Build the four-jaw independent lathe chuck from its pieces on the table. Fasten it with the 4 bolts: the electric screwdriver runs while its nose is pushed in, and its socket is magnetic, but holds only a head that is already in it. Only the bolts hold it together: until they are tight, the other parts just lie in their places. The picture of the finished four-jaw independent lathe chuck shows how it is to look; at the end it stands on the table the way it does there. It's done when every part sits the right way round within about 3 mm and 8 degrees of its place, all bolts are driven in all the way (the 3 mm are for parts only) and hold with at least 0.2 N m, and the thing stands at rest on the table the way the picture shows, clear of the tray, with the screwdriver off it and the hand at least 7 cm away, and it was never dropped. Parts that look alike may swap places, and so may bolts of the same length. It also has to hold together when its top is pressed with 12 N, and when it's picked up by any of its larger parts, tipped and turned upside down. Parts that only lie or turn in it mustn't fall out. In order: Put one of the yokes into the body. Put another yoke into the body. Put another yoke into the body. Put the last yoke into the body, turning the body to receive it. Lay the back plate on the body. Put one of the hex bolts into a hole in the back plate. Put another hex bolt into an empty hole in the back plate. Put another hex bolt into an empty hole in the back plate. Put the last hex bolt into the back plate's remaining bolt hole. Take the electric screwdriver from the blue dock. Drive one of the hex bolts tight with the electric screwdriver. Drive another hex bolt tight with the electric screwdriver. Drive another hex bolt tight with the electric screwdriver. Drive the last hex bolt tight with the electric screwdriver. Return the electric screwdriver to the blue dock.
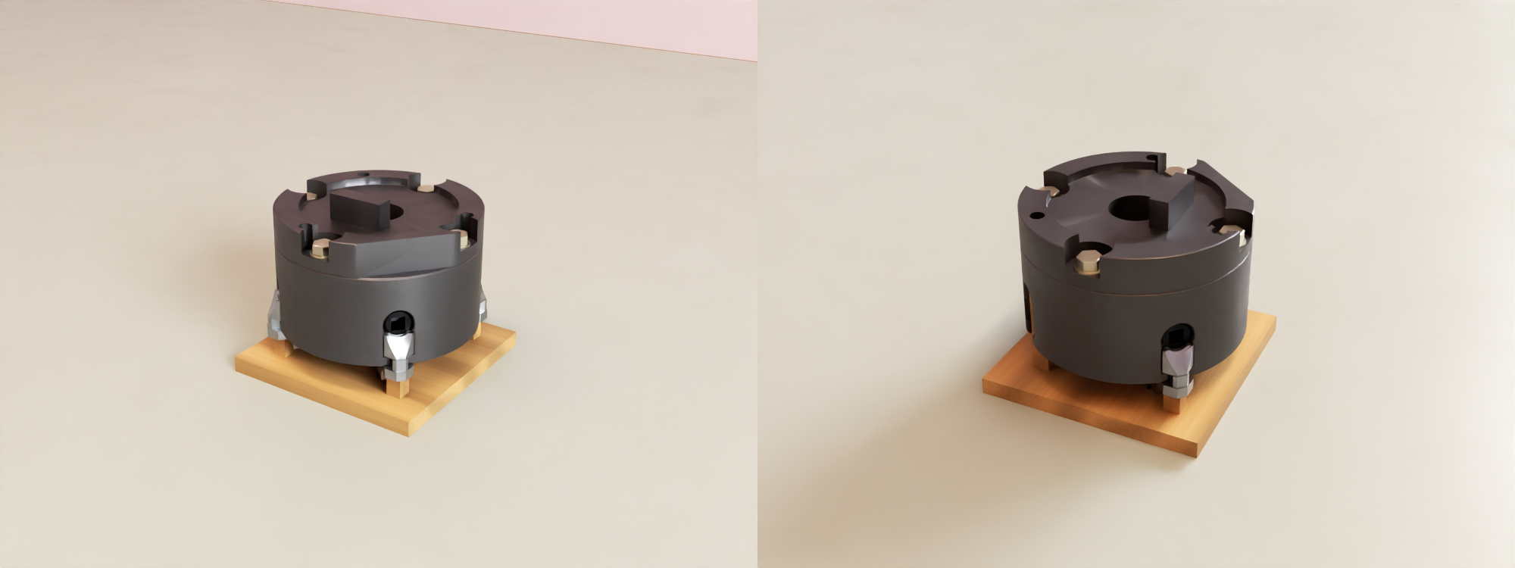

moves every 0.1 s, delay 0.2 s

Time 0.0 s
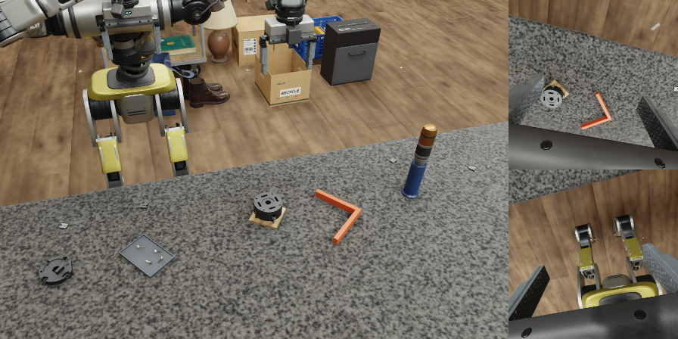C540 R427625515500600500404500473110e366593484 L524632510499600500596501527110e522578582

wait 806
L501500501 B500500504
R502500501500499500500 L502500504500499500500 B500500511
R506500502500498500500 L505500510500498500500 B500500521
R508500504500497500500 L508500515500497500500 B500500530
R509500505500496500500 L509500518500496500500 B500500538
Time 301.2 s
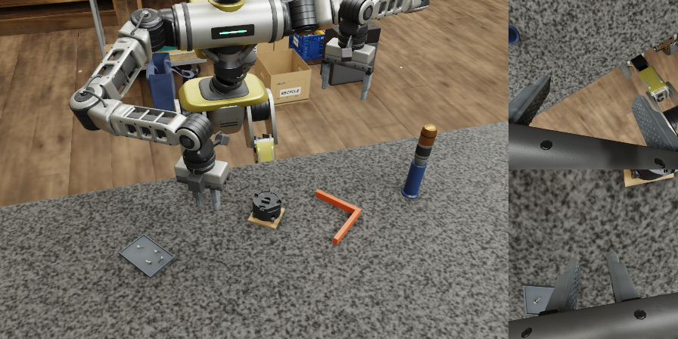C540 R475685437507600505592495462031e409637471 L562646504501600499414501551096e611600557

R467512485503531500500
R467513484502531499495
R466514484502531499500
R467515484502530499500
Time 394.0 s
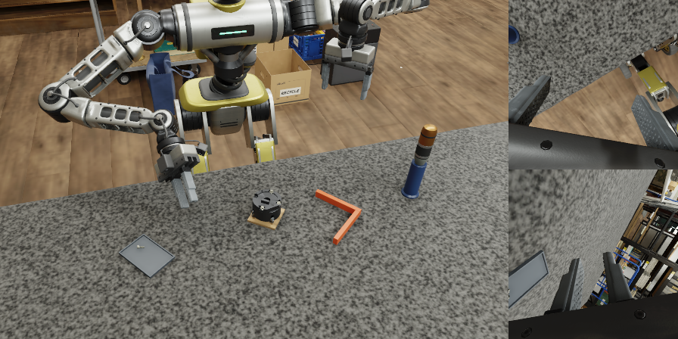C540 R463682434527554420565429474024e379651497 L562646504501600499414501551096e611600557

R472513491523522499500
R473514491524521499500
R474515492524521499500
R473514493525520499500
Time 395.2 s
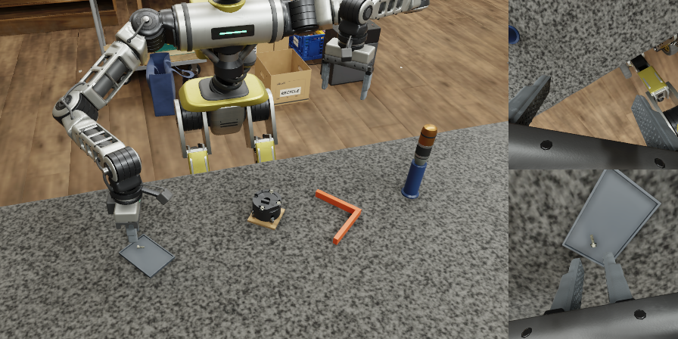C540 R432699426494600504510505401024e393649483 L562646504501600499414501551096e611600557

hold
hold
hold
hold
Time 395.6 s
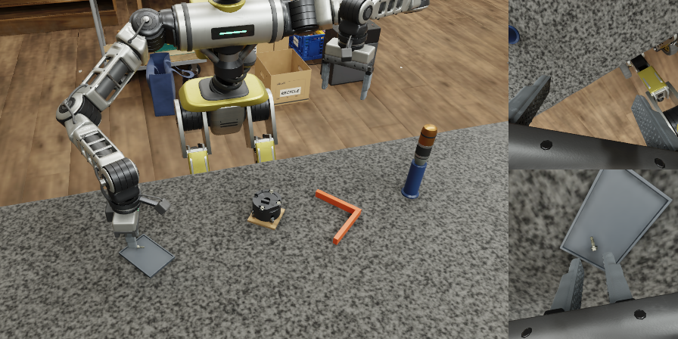C540 R432703426494600507508507401024e395650483 L562646504501600499414501551096e611600557

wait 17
R500503499500499500491
R501510499
R502514499500499500497
R502513500500499500500
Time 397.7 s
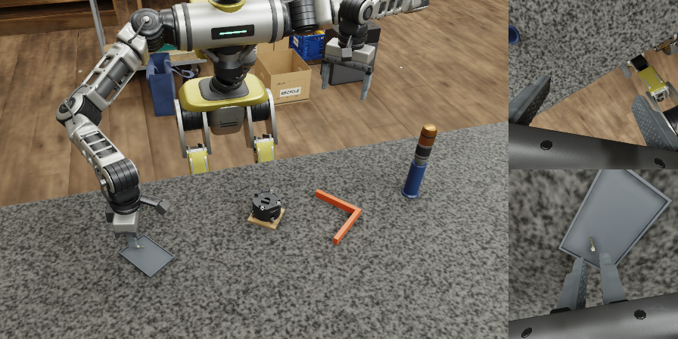C540 R432704426494600506509507401015e395651483 L562646504501600499414501551096e611600557

R501509500
hold
hold
R500500500500500500487
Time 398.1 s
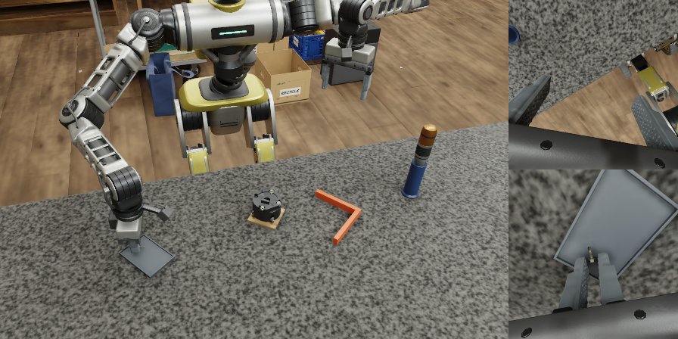C540 R432708426494600507510507401013e396652483 L562646504501600499414501551096e611600557

hold
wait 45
R500499500
R501491500
R502480500
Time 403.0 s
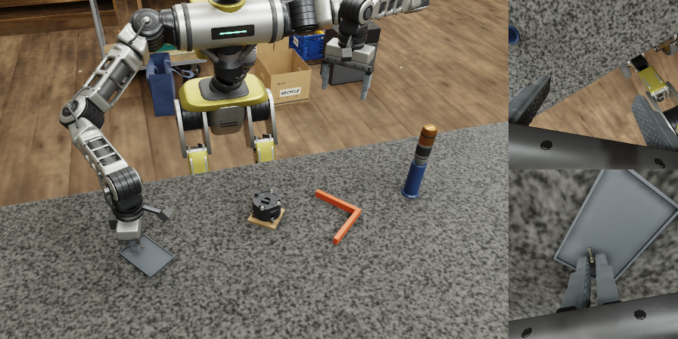C540 R432708426494600507510507401008e396652483 L562646504501600499414501551096e611600557

R509475505502508496500
R519476510505518492500
R527480514509524490500
R531483515511527489500
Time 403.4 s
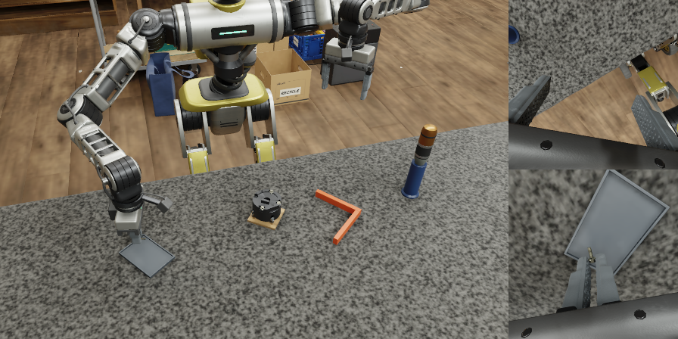C540 R436699428500600510498510400008e396651482 L562646504501600499414501551096e611600557

R531485514512528490500e506501497
R529486512514528491500e503497496
R529486512516528493500
R529486514517527494500
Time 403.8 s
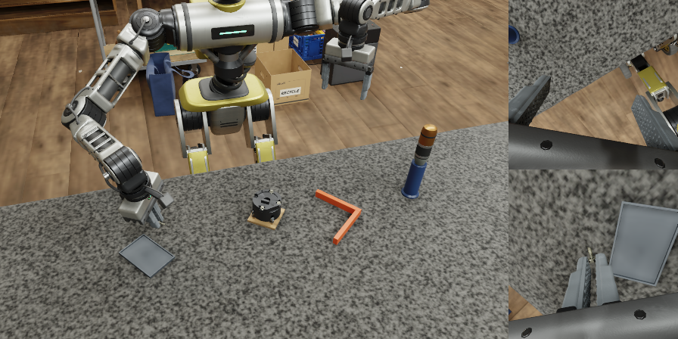C540 R448693433519596521466526410008e398652482 L562646504501600499414501551096e611600557

R529487514518526495500
R529490513519526496500
R529491513520525498500
R528491514521524499500
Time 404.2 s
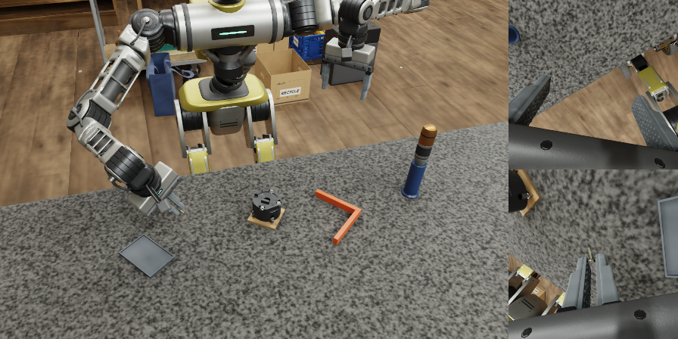C540 R460687439538587533438550439008e401653480 L562646504501600499414501551096e611600557

R527492514522524500500
R526494513523523501500
R526495511524522502500
R528497510525521503500
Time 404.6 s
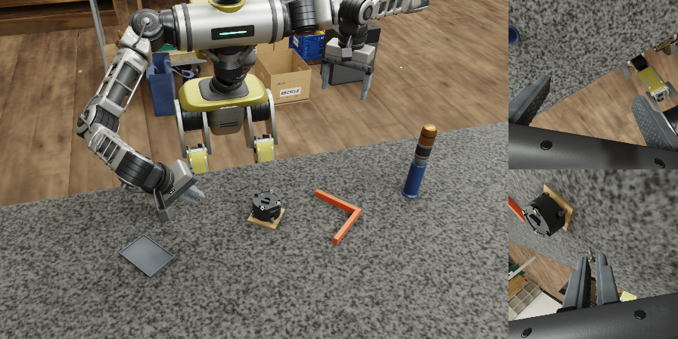C540 R474684446553572543423563489008e406658481 L562646504501600499414501551096e611600557

R528499511525520504500
R527500512526519505500e509508503
R526501511526518505500
R525501511526517506500
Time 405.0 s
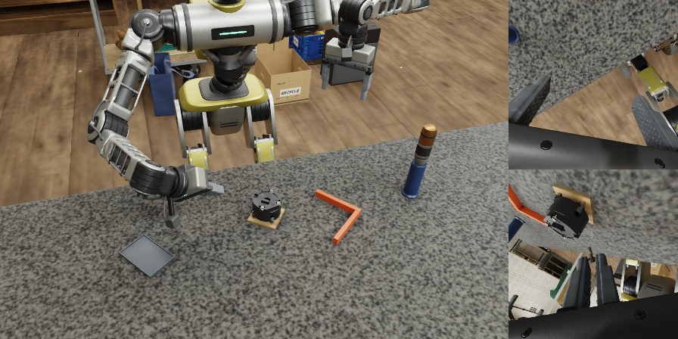C540 R486683450564558551423554535008e411662482 L562646504501600499414501551096e611600557

R525502511527516507500
R525502510528515507500
R524502509527514507500
R522502507524512507500
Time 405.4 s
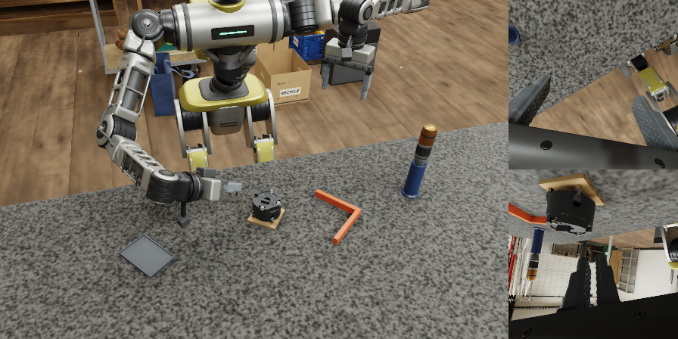C540 R495683455571545554431530565008e415666483 L562646504501600499414501551096e611600557

R515507504517508505500
R508513502509504503500
R502511501504502501500
hold
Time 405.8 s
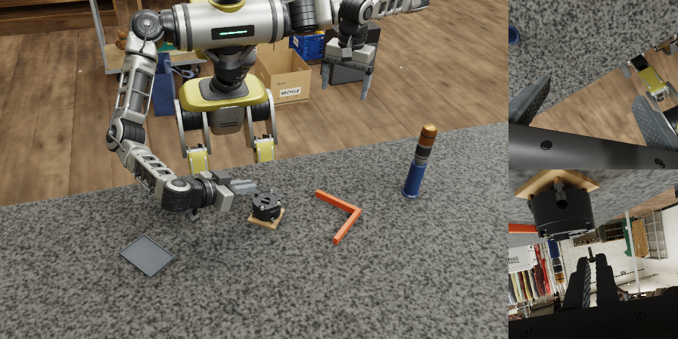C540 R503686457576534556441501580008e420669485 L562646504501600499414501551096e611600557

hold
hold
hold
hold
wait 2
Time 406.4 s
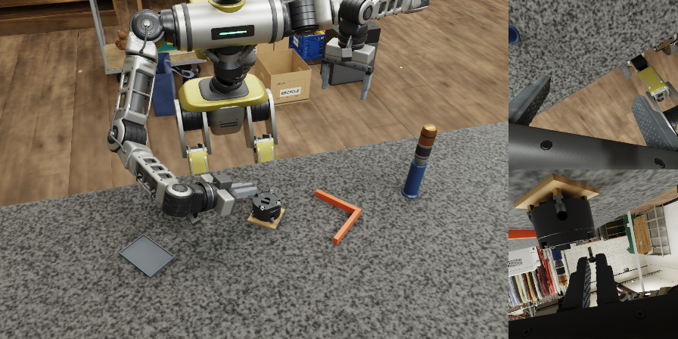C540 R503687457576534555441500581008e421670486 L562646504501600499414501551096e611600557

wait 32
R501500500
R504502502
R509504505
R508508505
R503510502
R500509501
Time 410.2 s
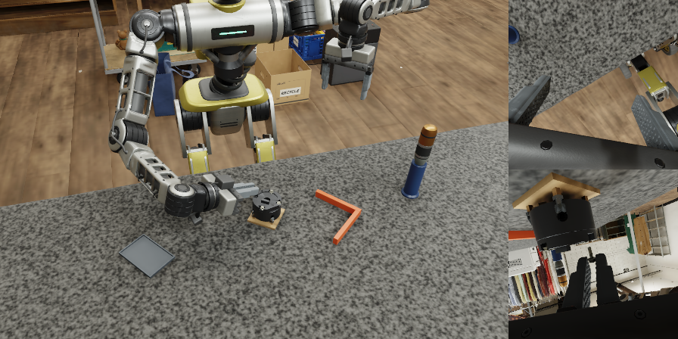C540 R505688458576534555441500581008e421670486 L562646504501600499414501551096e611600557

hold
R500502501
R500502500
R500503501
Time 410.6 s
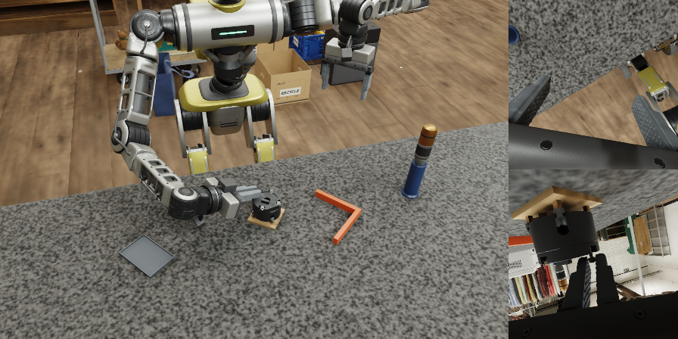C540 R506691459576534555441500581008e422671487 L562646504501600499414501551096e611600557

hold
R501502501
R501502502
hold
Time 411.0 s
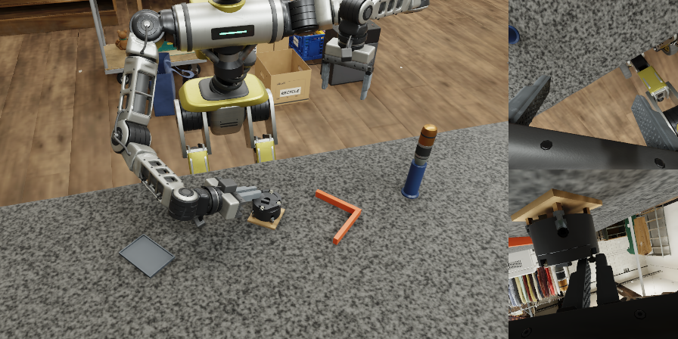C540 R506692459576533555441500581008e422672487 L562646504501600499414501551096e611600557

R502502503501500499500
R501502502502500497500
R500502501503499496500
R500502501503499496500
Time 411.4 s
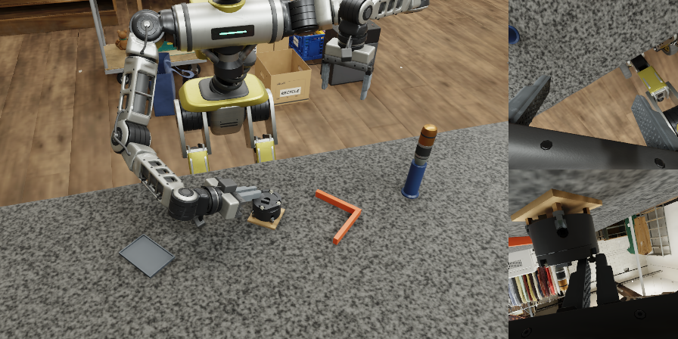C540 R506692459577533555441500581008e422672487 L562646504501600499414501551096e611600557

R499502500503500496500
R500501501503500497500
R500501501
hold
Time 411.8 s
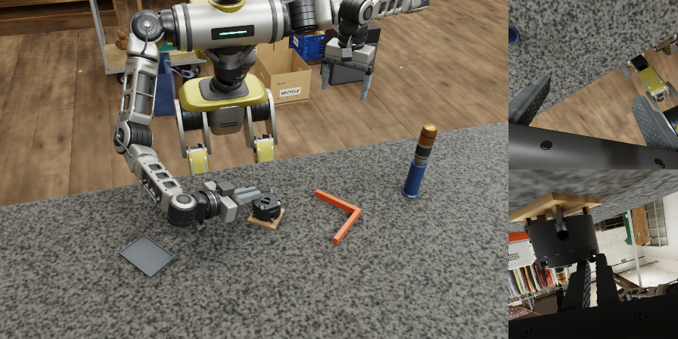C540 R506692459578525557441501581008e424673488 L562646504501600499414501551096e611600557

hold
hold
R500501501500500501514
R500501501500500501503
R500500500500500500500
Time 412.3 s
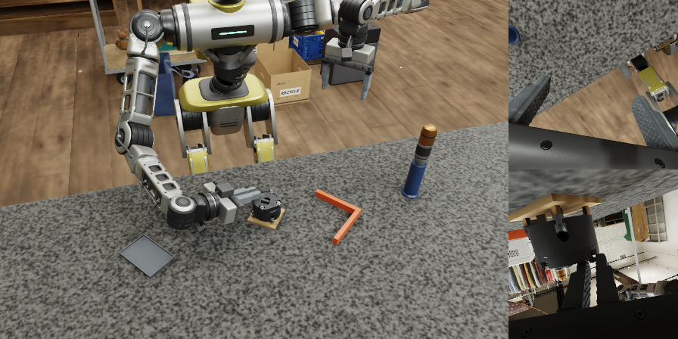C540 R506692459579523557441501581013e424673488 L562646504501600499414501551096e611600557

hold
R500500500
R500495500
R500490500
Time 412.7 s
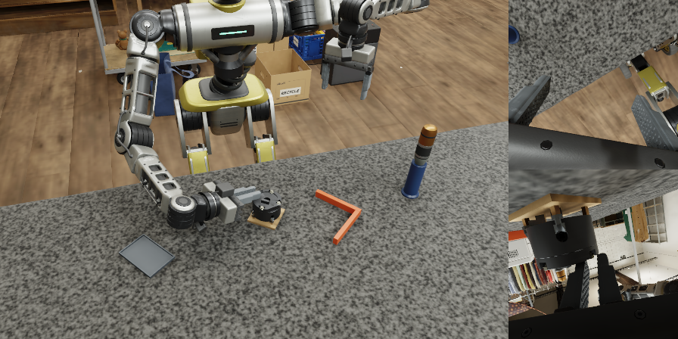C540 R506692459579524557441501581011e424673488 L562646504501600499414501551096e611600557

R498488497
R495489496500500500513
R496494497
hold
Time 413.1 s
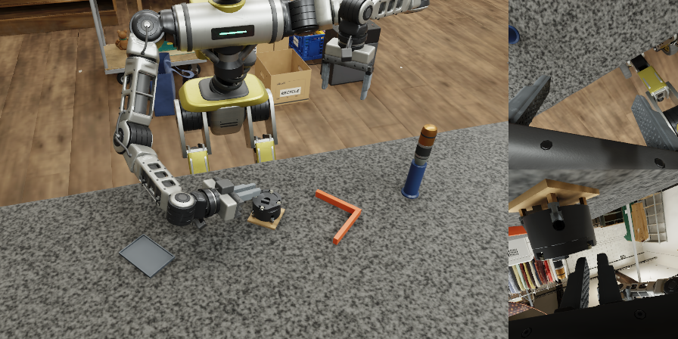C540 R505689459579524557441500581011e423672488 L562646504501600499414501551096e611600557

hold
hold
hold
hold
